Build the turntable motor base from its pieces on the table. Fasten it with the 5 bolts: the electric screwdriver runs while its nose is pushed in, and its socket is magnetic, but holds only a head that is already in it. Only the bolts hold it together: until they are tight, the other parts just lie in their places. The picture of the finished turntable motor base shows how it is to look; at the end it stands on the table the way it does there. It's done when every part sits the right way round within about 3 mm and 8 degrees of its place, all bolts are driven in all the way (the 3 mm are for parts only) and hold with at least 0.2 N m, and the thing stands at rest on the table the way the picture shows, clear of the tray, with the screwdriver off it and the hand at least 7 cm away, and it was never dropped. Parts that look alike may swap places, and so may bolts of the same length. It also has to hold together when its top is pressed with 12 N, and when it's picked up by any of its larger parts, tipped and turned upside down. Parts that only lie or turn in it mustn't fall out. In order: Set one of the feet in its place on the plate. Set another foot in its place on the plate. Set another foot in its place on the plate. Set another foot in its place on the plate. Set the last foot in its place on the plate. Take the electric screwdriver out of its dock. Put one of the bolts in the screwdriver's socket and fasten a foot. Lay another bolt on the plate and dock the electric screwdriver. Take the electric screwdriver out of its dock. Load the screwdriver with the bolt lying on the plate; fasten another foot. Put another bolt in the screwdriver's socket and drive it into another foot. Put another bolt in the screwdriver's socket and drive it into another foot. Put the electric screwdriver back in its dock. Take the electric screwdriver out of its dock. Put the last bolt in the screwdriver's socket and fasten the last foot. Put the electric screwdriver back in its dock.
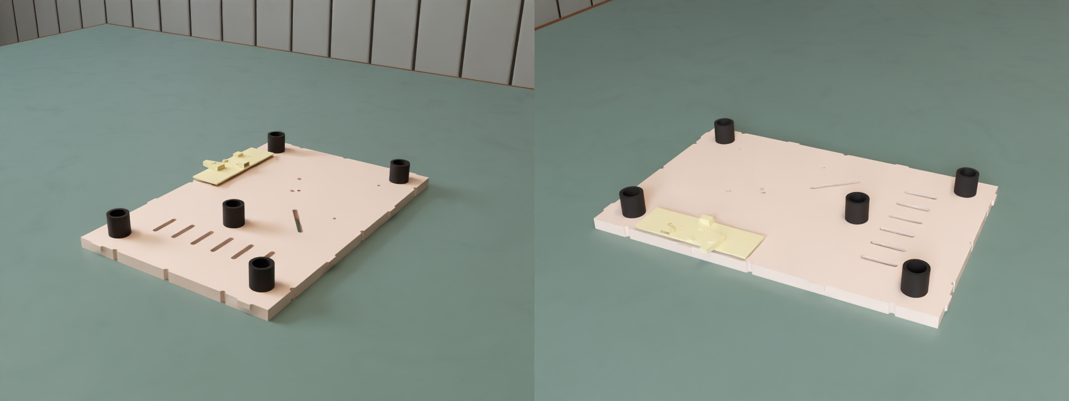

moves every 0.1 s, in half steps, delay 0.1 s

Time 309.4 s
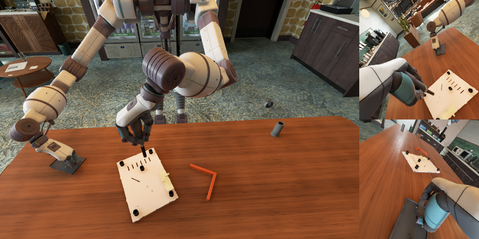C543 R365676360500600499593499462000t524549633i527568635m509556579e342607476 L466604338510599494595493532005t521456652i533420656m508441649e549594426

R508414499503502493500t502509495
R521410495506510485500
R533414493511516478500 Lt503470487
R543420492512518472500
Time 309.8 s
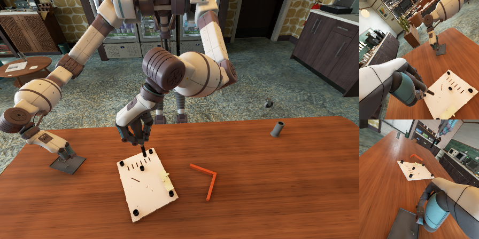C543 R368659360507600501591494458000t524549633i527567635m509556579e338603477 L466604338510599494595493532005t521456652i533420656m508441649e549594426

R547424491514518470500
R549428491513520468500
R549428491513522468500
R549428491513520468500
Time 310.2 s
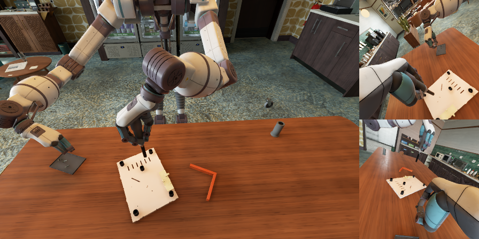C543 R378643358528596508582481445000t524549633i527567635m509556579e339603475 L466604338510599494595493532005t521456652i533420656m508441649e549594426

R549430491513520468500
R549432491513520468500
R549436493514522470500
R549442493512520470500e509516509
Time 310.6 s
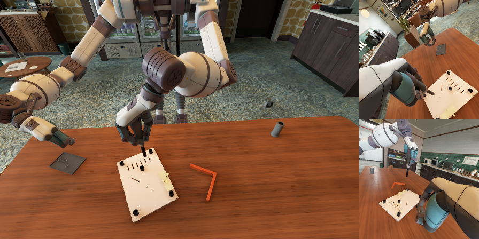C543 R390627356551585511565469431000t524549633i527567635m509556579e342607476 L466604338510599494595493532005t521456652i533420656m508441649e549594426

R551448493512520468500
R551456491512520468500
R551466493513522468500
R551476493513522468500
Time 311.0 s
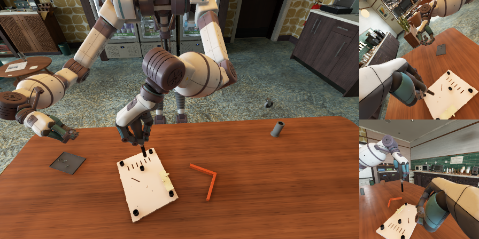C543 R399618354567573510550464421000t524549633i527567635m509556579e344610477 L466604338510599494595493532005t521456652i533420656m508441649e549594426

R552484494513522468500
R552490494512520470500
R551498493512520470500
R551506493512520468500
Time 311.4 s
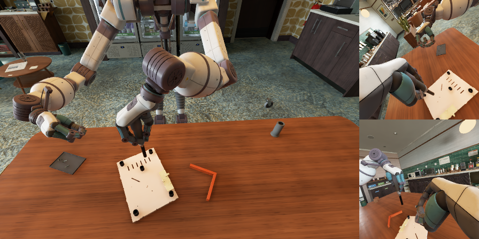C543 R410614352582556505530463412000t524549633i527567635m509556579e350617481 L466604338510599494595493532005t521456652i533420656m508441649e549594426

R552514494513522468500
R552522496514522470500
R552528494512522470500
R554538494512522470500
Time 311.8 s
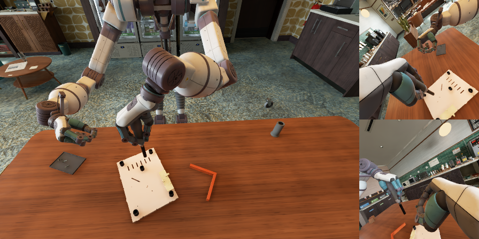C543 R421616350593537496509467406000t524549633i527567635m509556579e360626486 L466604338510599494595493532005t521456652i533420656m508441649e549594426

R556546496512522470500
R556554496512520470500
R556560496512520470500 Lt503470487
R556562494514522470500
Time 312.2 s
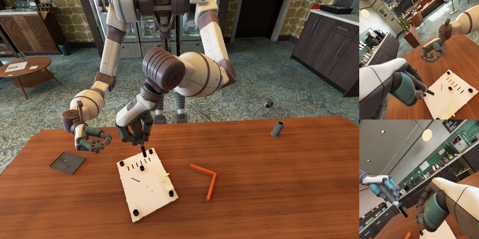C543 R433626348597515484487477404000t524549633i527567635m509556579e378639494 L466604338510599494595493532005t521456652i533420656m508441649e549594426

R556566496514522470500
R556566496512522470500e600536534
R556568496512522470500e597530530
R558566496514522470500e587522526
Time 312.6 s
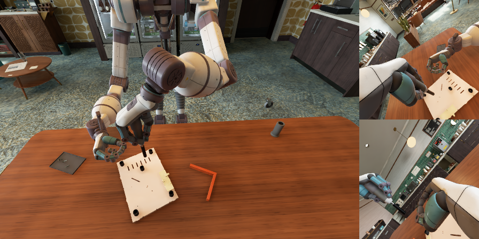C543 R443637347596499471471488405000t524549633i527567635m509556579e393645499 L466604338510599494595493532005t521456652i533420656m508441649e549594426

R560564495514520470500e592520523
R566552492512520472500
R567530488511518476500
R560496483506510487500
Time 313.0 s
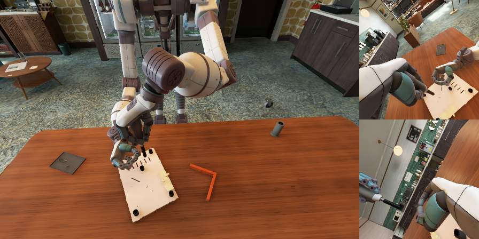C543 R455648344589482458458504409000t524549633i527567635m509556579e413649504 L466604338510599494595493532005t521456652i533420656m508441649e549594426

R546472481501504496500
R528470484
R517482493
R506490497
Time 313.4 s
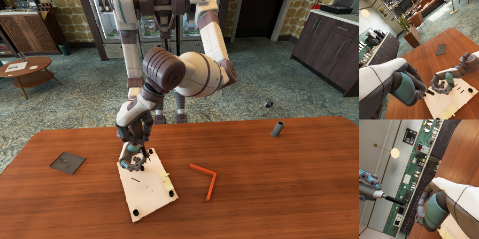C543 R463644341587480455455507411000t524549633i527567635m509556579e421649502 L466604338510599494595493532005t521456652i533420656m508441649e549594426

hold
hold
hold
hold
hold
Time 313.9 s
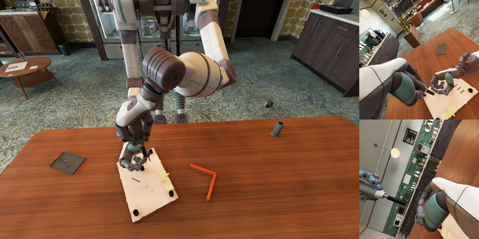C543 R464643341587480455455507411000t524549633i527567635m509556579e421649501 L466604338510599494595493532005t521456652i533420656m508441649e549594426

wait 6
Lt502470487
hold
hold
hold
Lt503470487
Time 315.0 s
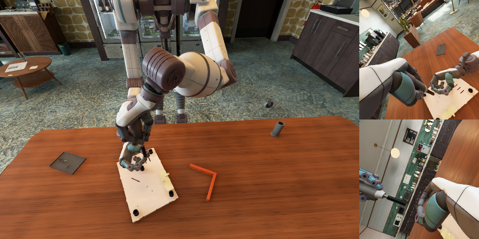C543 R464643341587480455455507411000t524549633i527567635m509556579e421649501 L466604338510599494595493532005t521456652i533420656m508441649e549594426

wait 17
L500488500
L500474502
L515464508500498500500e529478494
L539466519500496500500e565474501
L569478528500492500500
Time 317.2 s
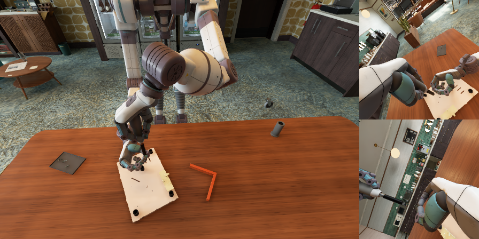C543 R463643340587480455455507411000t524549633i527567635m509556579e421649501 L468599339510599494594492533005t521456652i533420656m508441649e555590425

L588492536500488502500
L595506541500488502500
L595506543500488502500
L593506543502488500500
